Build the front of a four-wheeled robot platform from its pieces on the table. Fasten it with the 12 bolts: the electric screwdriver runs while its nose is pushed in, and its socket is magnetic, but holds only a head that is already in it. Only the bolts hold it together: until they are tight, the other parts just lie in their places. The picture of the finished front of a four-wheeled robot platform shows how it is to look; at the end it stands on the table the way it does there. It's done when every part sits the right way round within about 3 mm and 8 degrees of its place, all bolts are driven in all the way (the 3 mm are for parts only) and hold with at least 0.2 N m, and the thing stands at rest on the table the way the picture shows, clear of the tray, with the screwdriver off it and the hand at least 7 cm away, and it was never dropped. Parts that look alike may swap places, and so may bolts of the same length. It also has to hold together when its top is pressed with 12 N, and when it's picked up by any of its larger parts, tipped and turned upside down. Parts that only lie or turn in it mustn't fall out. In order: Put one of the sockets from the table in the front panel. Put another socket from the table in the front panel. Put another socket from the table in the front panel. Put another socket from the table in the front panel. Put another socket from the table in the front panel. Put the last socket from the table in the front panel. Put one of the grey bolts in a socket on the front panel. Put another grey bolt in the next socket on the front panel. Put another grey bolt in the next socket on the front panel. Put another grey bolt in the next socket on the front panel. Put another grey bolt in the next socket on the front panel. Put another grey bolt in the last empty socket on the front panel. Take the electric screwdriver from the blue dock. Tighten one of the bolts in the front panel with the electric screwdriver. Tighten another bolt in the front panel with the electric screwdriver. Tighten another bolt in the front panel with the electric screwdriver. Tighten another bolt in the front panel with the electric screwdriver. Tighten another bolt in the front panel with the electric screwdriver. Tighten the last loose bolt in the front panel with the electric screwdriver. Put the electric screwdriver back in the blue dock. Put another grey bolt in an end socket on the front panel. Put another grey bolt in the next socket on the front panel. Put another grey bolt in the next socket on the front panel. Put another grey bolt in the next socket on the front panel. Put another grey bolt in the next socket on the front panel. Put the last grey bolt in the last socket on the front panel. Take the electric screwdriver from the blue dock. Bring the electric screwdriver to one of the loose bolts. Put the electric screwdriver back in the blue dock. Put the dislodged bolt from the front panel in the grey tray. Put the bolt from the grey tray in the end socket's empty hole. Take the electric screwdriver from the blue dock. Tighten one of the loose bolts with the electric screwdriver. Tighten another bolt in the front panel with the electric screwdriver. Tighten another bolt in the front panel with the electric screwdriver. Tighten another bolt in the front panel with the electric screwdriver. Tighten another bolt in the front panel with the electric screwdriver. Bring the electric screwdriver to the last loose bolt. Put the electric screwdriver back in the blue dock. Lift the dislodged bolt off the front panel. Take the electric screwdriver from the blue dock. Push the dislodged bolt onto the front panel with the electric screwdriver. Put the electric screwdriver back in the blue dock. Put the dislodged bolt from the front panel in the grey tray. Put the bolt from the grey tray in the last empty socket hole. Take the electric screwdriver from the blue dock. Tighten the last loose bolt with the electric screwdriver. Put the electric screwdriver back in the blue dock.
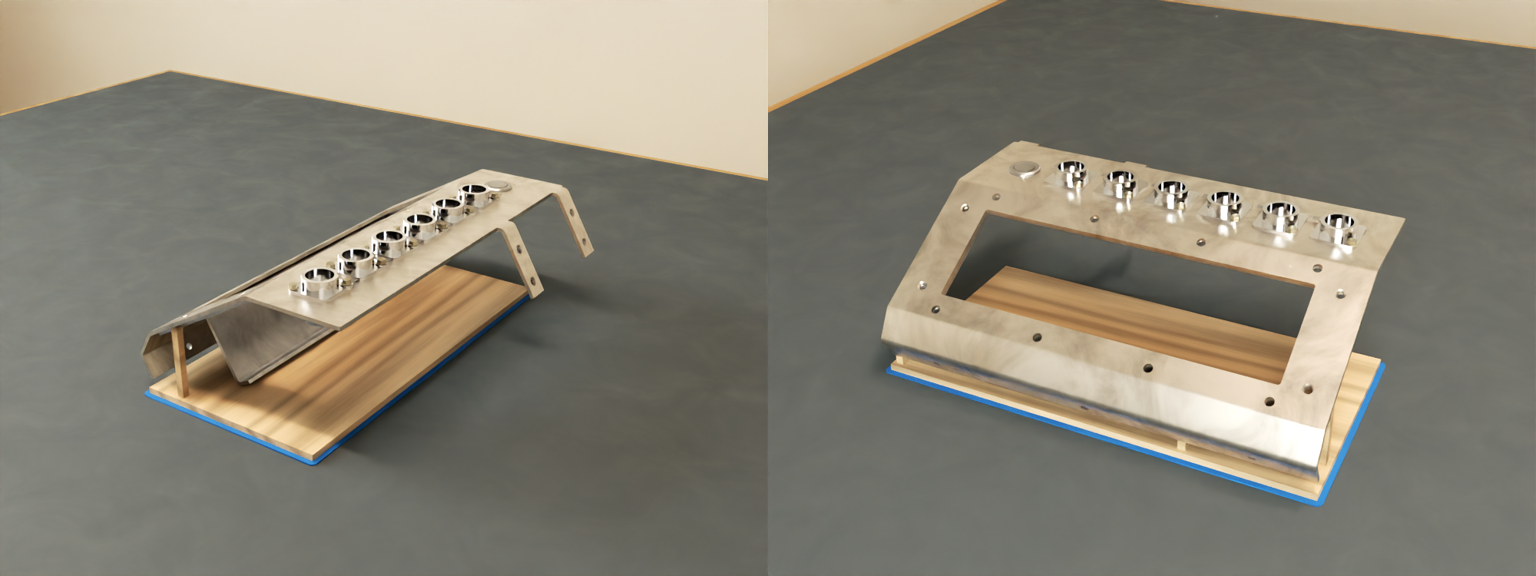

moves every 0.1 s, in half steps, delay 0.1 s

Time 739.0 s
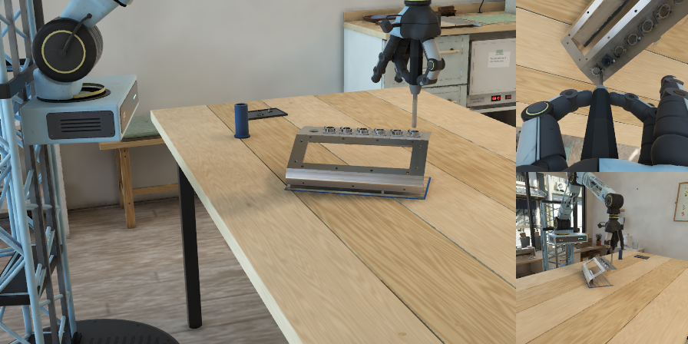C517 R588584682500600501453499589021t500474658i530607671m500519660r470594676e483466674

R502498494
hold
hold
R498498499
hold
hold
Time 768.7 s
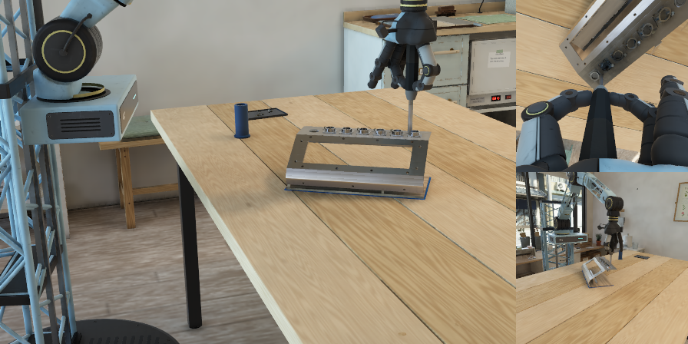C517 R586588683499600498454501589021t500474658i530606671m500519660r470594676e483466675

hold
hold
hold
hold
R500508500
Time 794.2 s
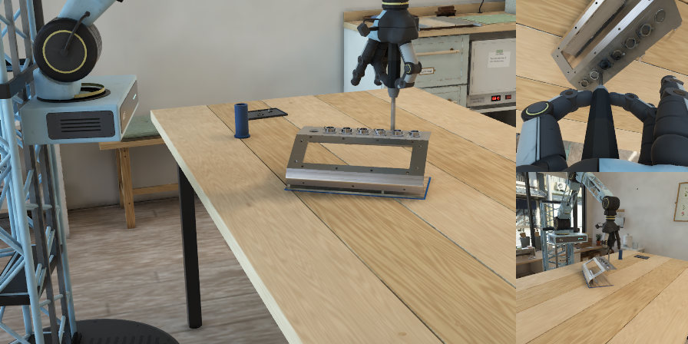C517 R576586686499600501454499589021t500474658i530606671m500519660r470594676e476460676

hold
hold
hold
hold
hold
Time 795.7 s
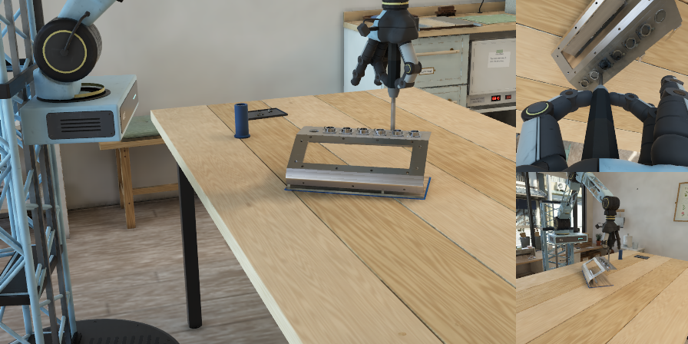C517 R576586686499600501454499589021t500474658i530606671m500519660r470594676e476460676

hold
hold
hold
hold
hold
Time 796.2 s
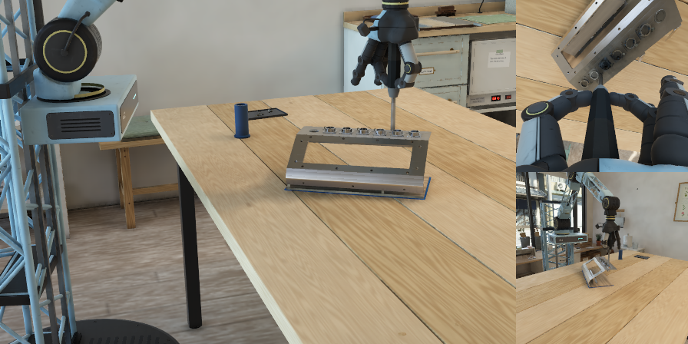C517 R576586686499600501454499589021t500474658i530606671m500519660r470594676e476460677

hold
hold
hold
R501502498
R501504498
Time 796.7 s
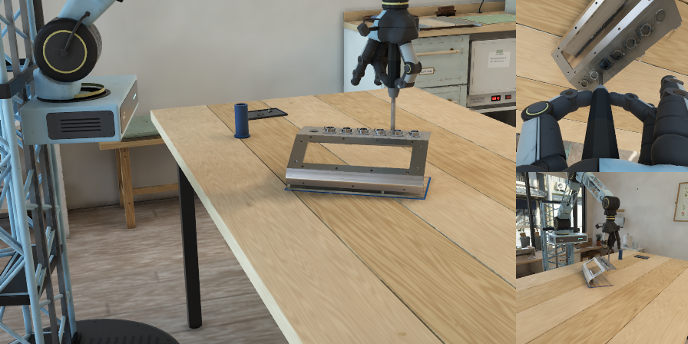C517 R576586686499600501454499589021t500474658i530606671m500519660r470594676e476460677

R500506500
R500508500
hold
R500506497t500512495
hold
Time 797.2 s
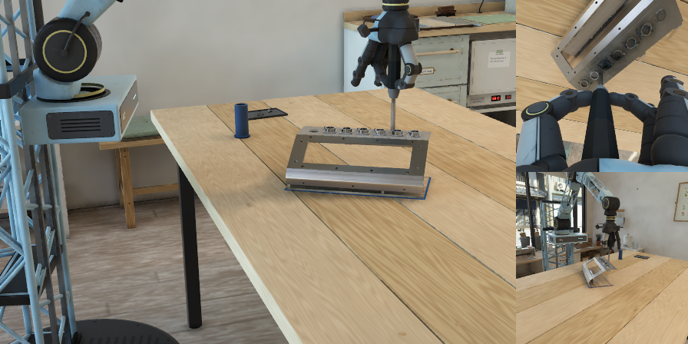C517 R576587686499600501454499589021t500474657i530606671m500519660r470594676e476460677

hold
R500506500
hold
hold
Rm500480489
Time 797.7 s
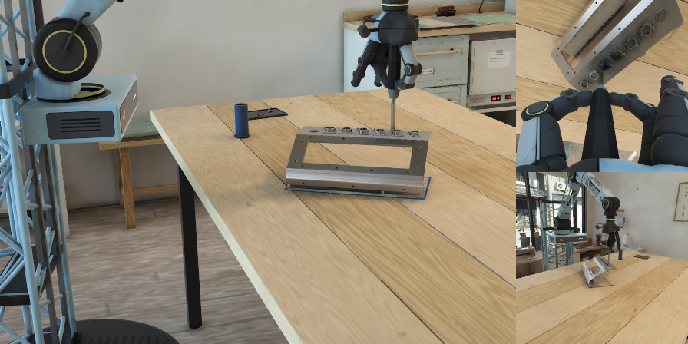C517 R576587685499600501454499589021t500474658i530606671m500519660r470594676e476460676

hold
hold
R501506498
hold
R500506500
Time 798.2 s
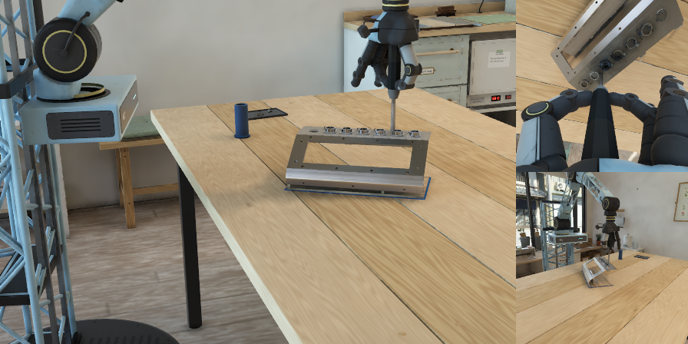C517 R576587685499600501454499589021t500474658i530606671m500519660r470594676e476460676

R500506500
hold
hold
hold
R500506500
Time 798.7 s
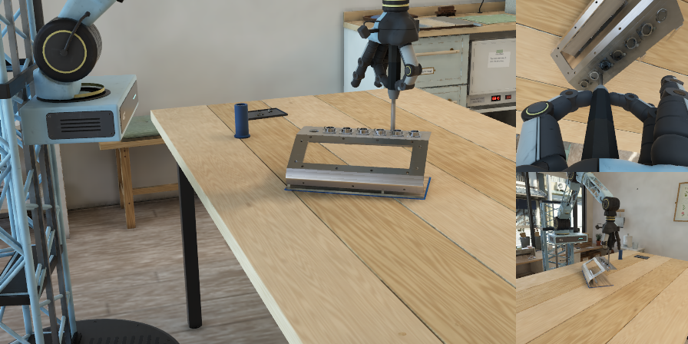C517 R576587685499600501454499589021t500474658i530606671m500519660r470594676e476460676

hold
hold
hold
hold
R501506498
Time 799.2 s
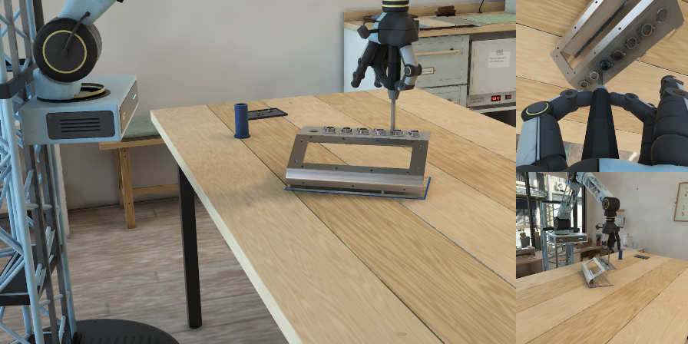C517 R576588686499600501454499589021t500474658i530606671m500519660r470594676e476460676

hold
hold
R500506500
hold
hold
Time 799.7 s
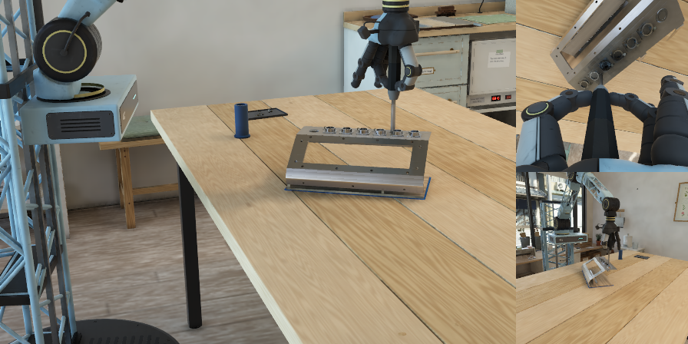C517 R576588686499600501454499589021t500474658i530606671m500519660r470594676e477461676

hold
hold
R501506498
hold
R500506500
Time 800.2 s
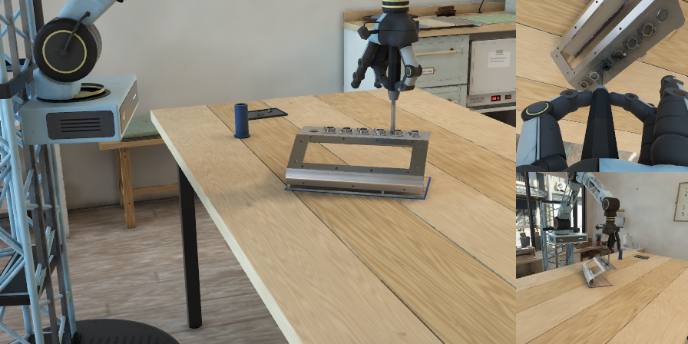C517 R576588685499600501453499589021t500474658i530606671m500519660r470594676e477461676

hold
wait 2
R500506500
R500508500
hold
hold
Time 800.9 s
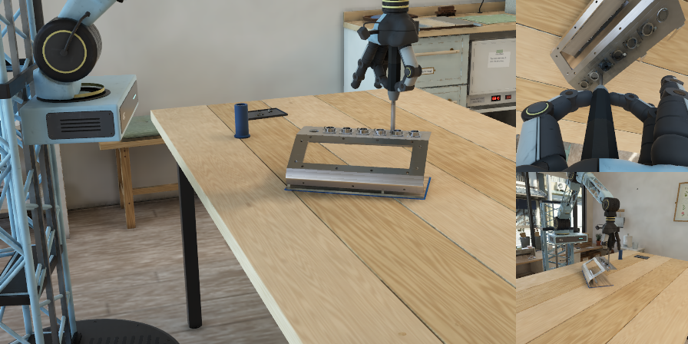C517 R576588685499600500454499589021t500474658i530606671m500519660r470594676e477461676

hold
hold
hold
hold
hold
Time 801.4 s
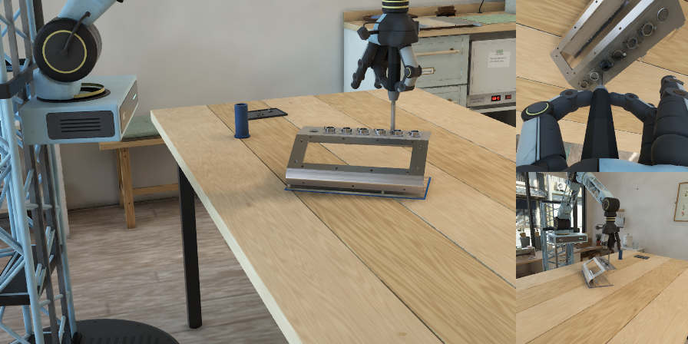C517 R576588685499600500454499589021t500474658i530606671m500519660r470594676e477461677

hold
R500504500
R500496500
R500488500
R500478500
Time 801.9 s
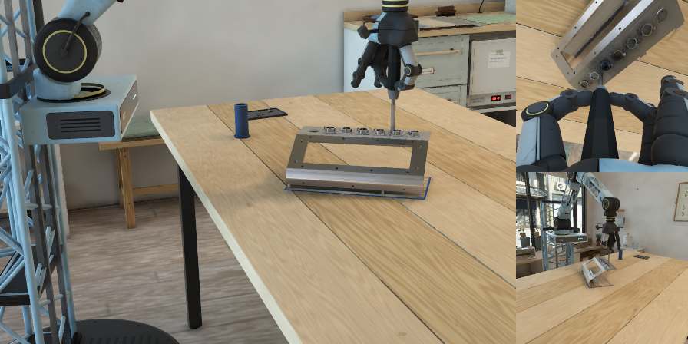C517 R576587685499600500454499589021t500474658i530606671m500519660r470594676e476460676

R497472500
R485474503501500498500
R476490506
R474498507
R475500508502500501500
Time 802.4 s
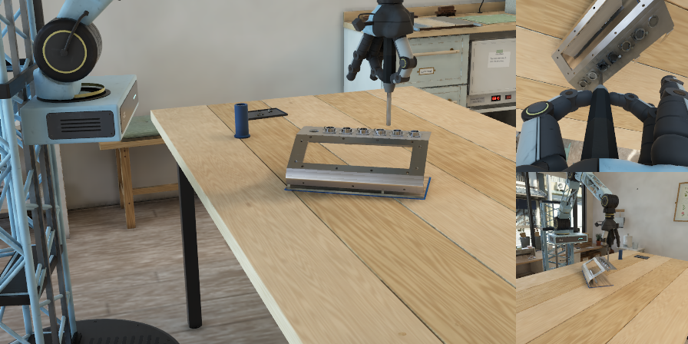C517 R573583686500600501454499589021t500474658i530606671m500519660r470594676e473457676

R482500506
R489500504
hold
hold
hold
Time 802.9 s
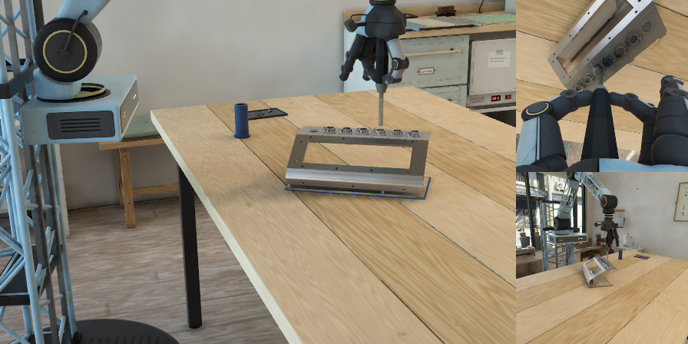C517 R569584687499600502454498589021t500474658i530606671m500519660r470594676e470455676

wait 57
R497498500
R492498501
R489500501498500499500
R487500503
R489500504
R490500502
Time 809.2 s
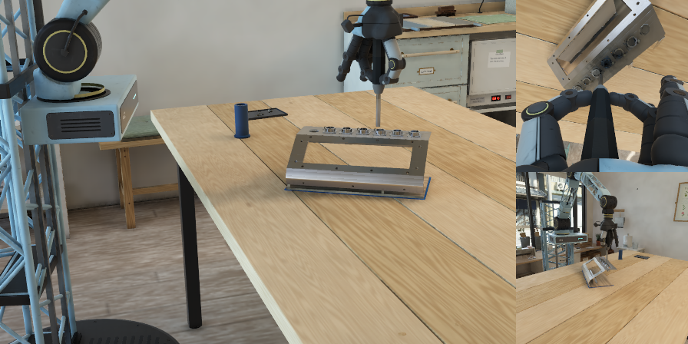C517 R567584688500600501454499589021t500474658i530606671m500519660r470594676e469454676

R494502501
R497504500
R500504500
R500504500
R500502500
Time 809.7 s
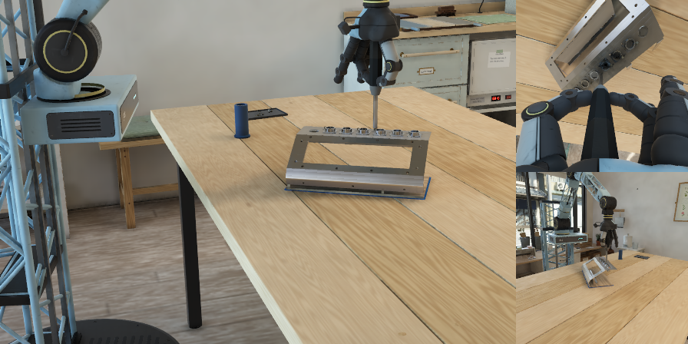C517 R566585688500600501454499589021t500474658i530606671m500519660r470594676e468454677

R500502500
hold
R500502500
hold
R500502500
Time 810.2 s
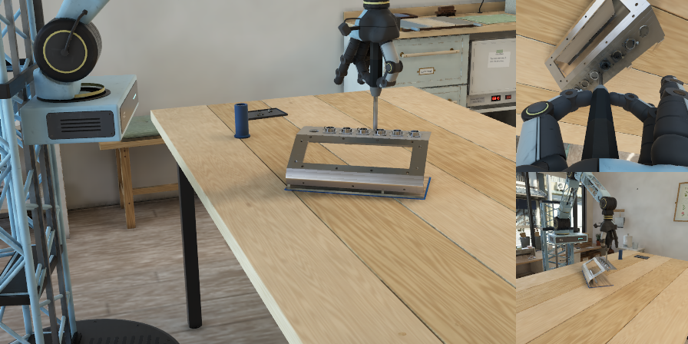C517 R566586688500600501454499589021t500474658i530606671m500519660r470594676e469454677

hold
hold
hold
hold
hold
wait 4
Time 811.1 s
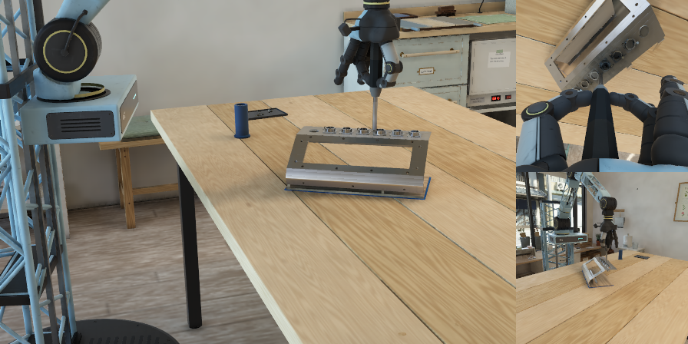C517 R566586688500600501454499589021t500474658i530606671m500519660r470594676e469454677

hold
hold
hold
hold
hold
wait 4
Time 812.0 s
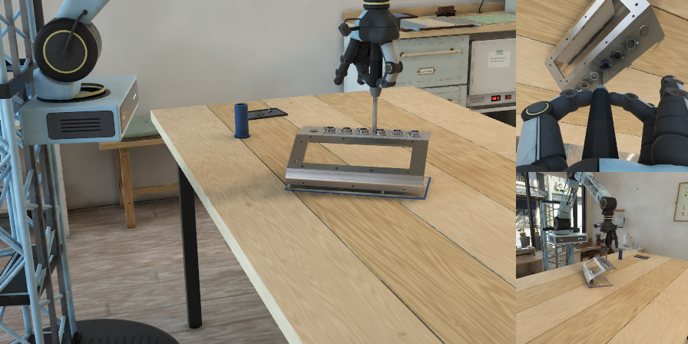C517 R566586688500600501454499589021t500474658i530606671m500519660r470594676e469454677

hold
hold
hold
hold
hold
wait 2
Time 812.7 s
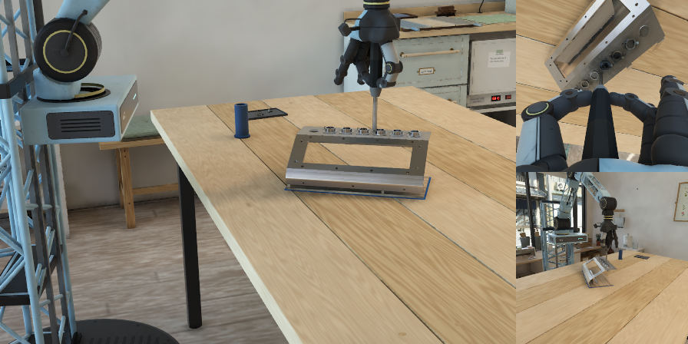C517 R566586688500600501454499589021t500474658i530606671m500519660r470594676e469454677

hold
hold
hold
hold
hold
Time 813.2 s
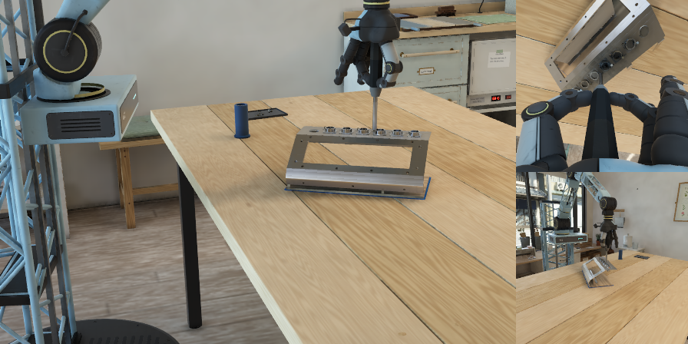C517 R566586688500600501454499589021t500474658i530606671m500519660r470594676e469454677

hold
hold
hold
R498500499503502497500
R495500496504502495500
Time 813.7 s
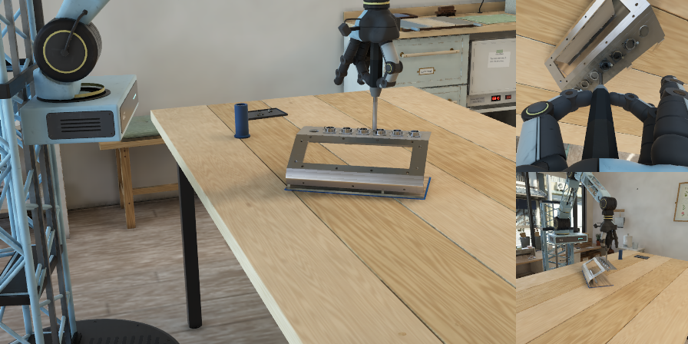C517 R566586688500600501454499589021t500474658i530606671m500519660r470594676e469454677

R491500495505500491500
R490502494506500490500
R485502493509500486500
R484504492508500484500
R482504490510500482500
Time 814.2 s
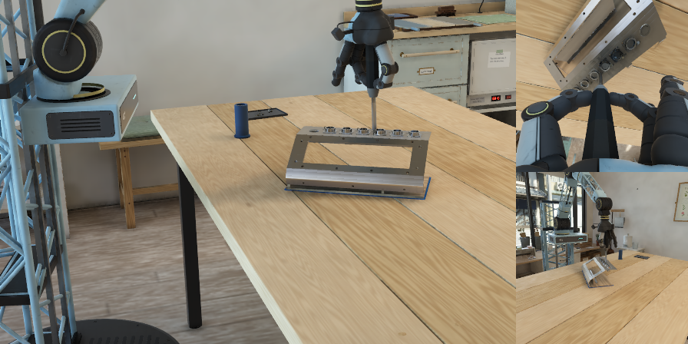C517 R564586687508600506454498589021t500474658i530606671m500519660r470594676e464451673

R484504492510498485500
R486504491510500485500
R487506494509500486500
R488504495506500490500
R491504495506500490500
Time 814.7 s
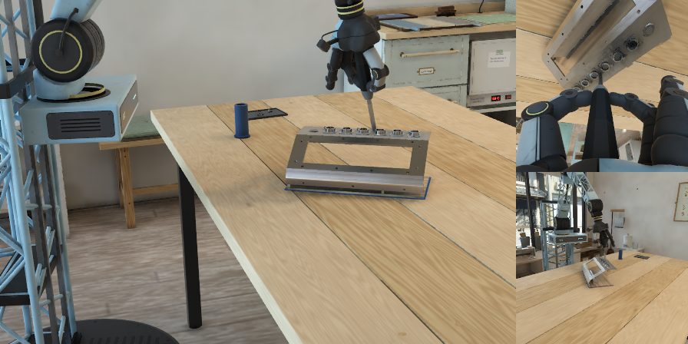C517 R560587685522597514454498589021t500474658i530606671m500519660r470594676e456446667

R492506494506500490500
R492504494506498492500e492496485
R493506496506498492500
R493506496505500491500
R492504494505500491500
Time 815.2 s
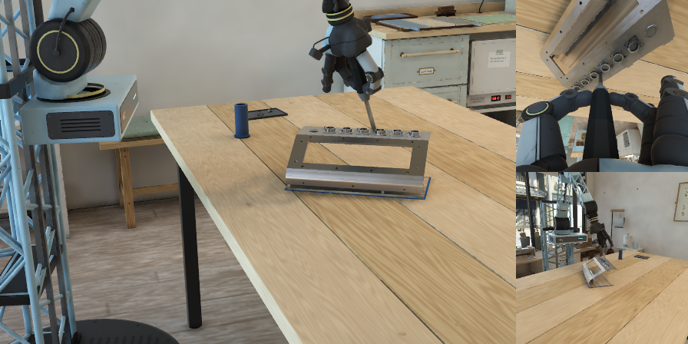C517 R558588684530593519453497588021t500474658i530606671m500519660r470594676e452444663

R494506495508500491500
R494506495508500491500
R493506496505500491500
R494506498505500491500
R494508498505500491500
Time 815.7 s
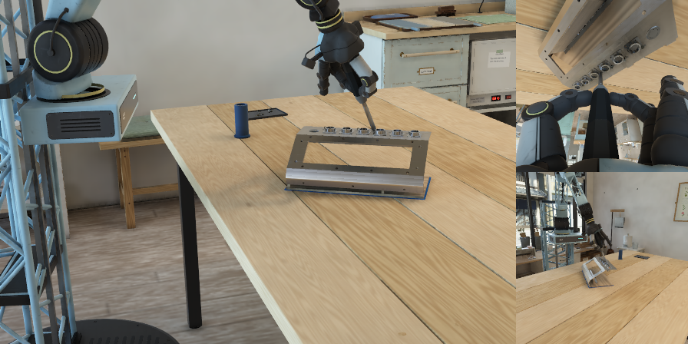C517 R556589682538589523453497588021t500474658i530606671m500519660r470594676e449443655

R493508496506500490500
R494506498506500492500
hold
R503502503500498503500
R508500506498498506500
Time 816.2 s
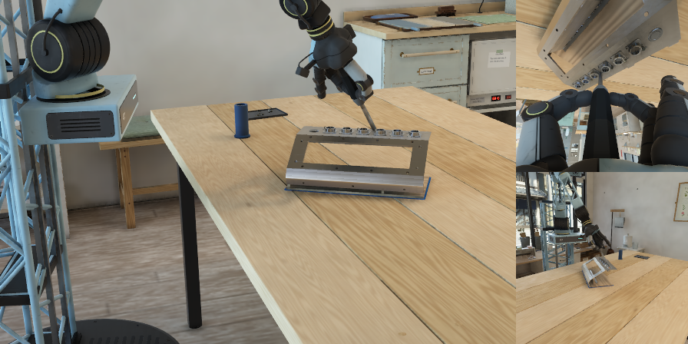C517 R554590681545585527453496588021t500474658i530606671m500519660r470594676e448444645

R511496509495498509500e512498539
R515494510494500513500
R517492511493500515500
R518492513490500518500e520506551
R519494511489500519500
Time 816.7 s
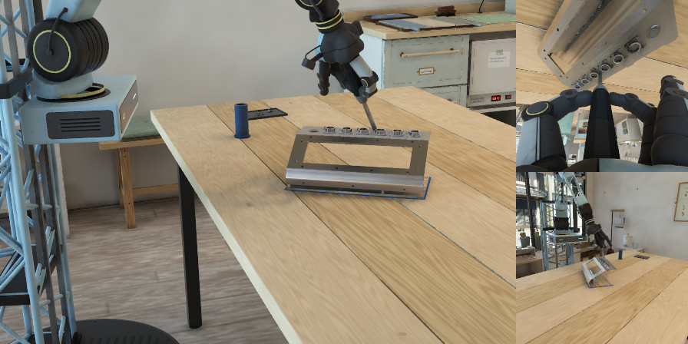C517 R557589683537590523453496588021t500474658i530606671m500519660r470594676e450443655

R521494510489500519500
R519494511489500519500
R521494512487500518500
R521494512486500520500
R521496510487502518500
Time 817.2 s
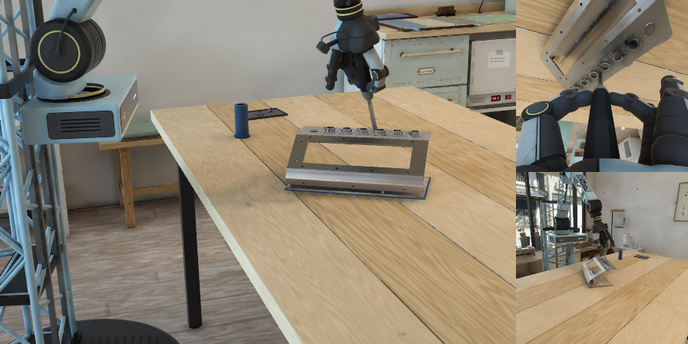C517 R561587685521597514453497588021t500474658i530606671m500519660r470594676e457446666

R521496510489502517500
R519496508492500516500
R518498507490500515500
R515498507493500512500
R510498506494500508500
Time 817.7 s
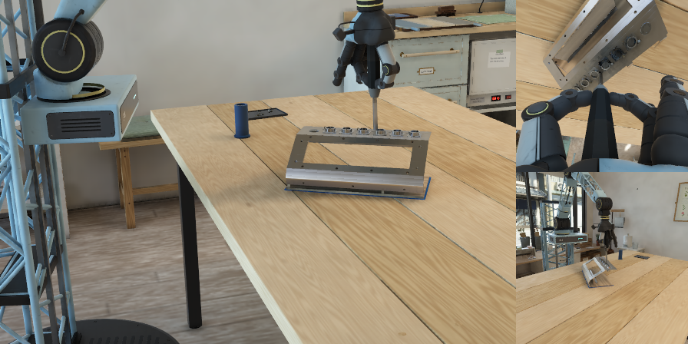C517 R565586688505600505454498589021t500474658i530606671m500519660r470594676e466452673

R506500502
R502502501499500502500
hold
hold
hold
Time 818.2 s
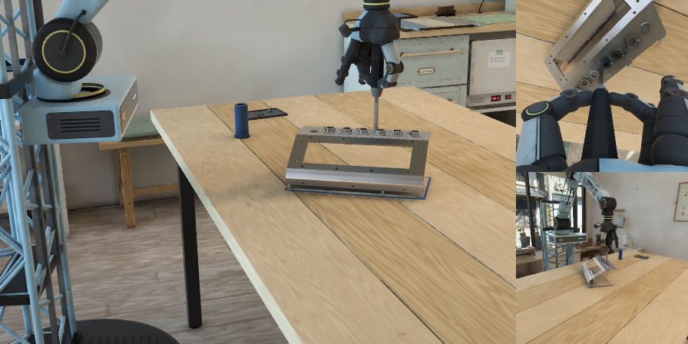C517 R567586688501600502454499589021t500474658i530606671m500519660r470594676e469454674

hold
hold
hold
hold
hold
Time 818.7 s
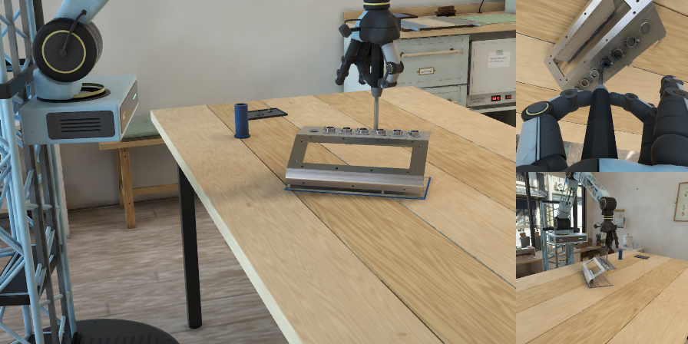C517 R567586688501600502454499589021t500474658i530606671m500519660r470594676e469454674

hold
hold
hold
hold
hold
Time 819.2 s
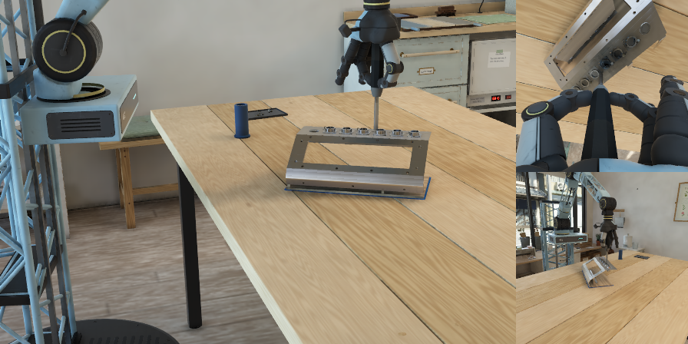C517 R567586688501600502454499589021t500474658i530606671m500519660r470594676e469454674

hold
hold
hold
hold
hold
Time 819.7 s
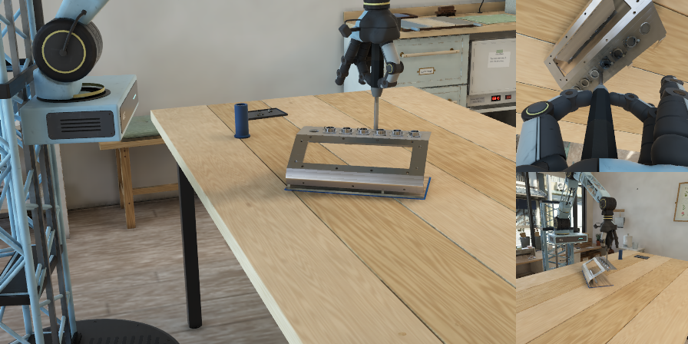C517 R567586688501600502454499589021t500474658i530606671m500519660r470594676e469454674

hold
hold
hold
hold
hold
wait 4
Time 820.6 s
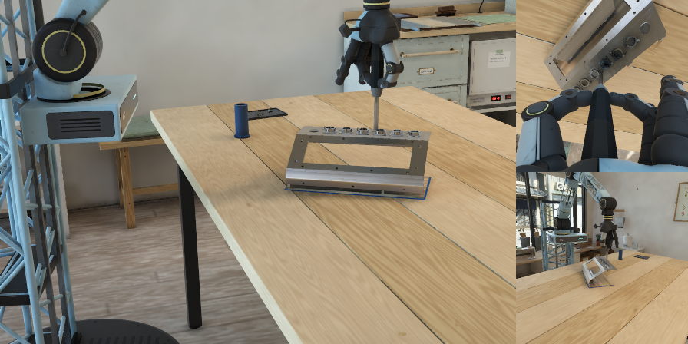C517 R567586688501600502454499589021t500474658i530606671m500519660r470594676e469454674

hold
hold
hold
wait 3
Rt500512494
R498500499500500497500
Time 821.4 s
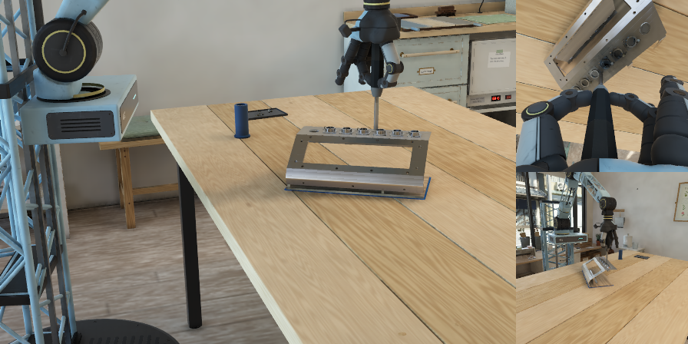C517 R567586688501600502454499589021t500474658i530606671m500519660r470594676e469454674

R494500501497500495500
R488502505493500489500
R483502504496500483500
R481500497503500481500
R486502488509500486500
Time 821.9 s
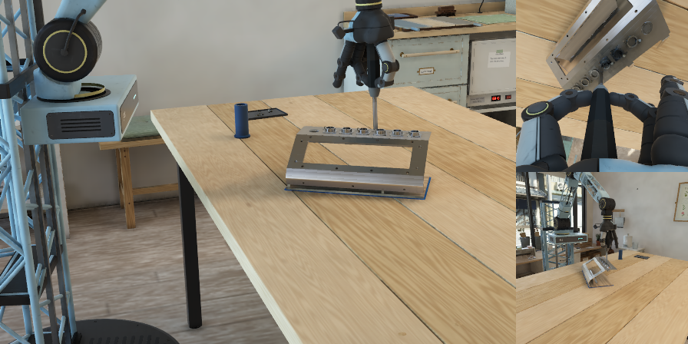C517 R565586689509600499454504589021t500474658i530606671m500519660r470594676e464451676

R494502485514500496500
R504500483515498504500
R511500483515498510500
R516500487513500513500
R519500493508500515500
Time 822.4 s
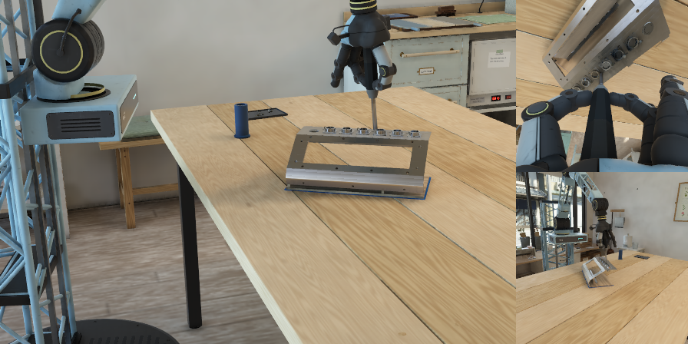C517 R564587686511599511454496589021t500474658i530606671m500519660r470594676e463450668

R520500498504498517500
R519500503500498518500
R518500507494500516500
R515500513488500514500
R511500515485498511500
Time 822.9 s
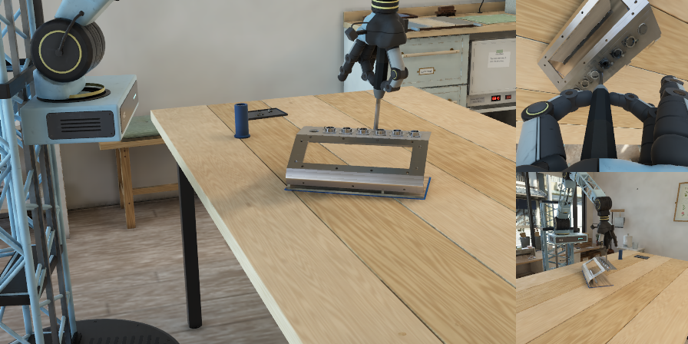C517 R568586685496599513455486588021t500474658i530606671m500519660r470594676e473457667

R509502518484498507500
R503502518482500503500
R497500519483500499500
R492500516484498494500
R488500514485498490500e478484542
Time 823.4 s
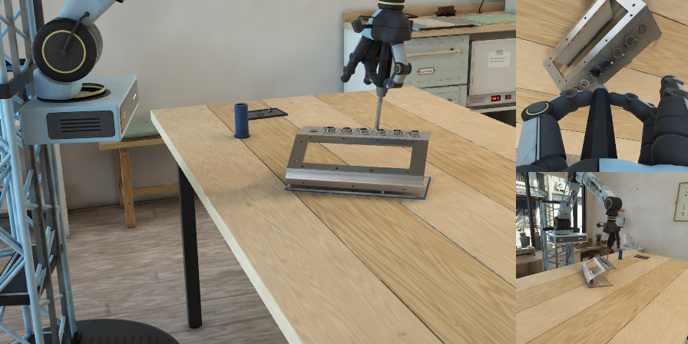C517 R570586689490600498455497589021t500474658i530606671m500519660r470594676e476460676

R487500513487500487500
R484502507490500484500
R482502503497498482500
R481500497501498483500
R482500493506498484500
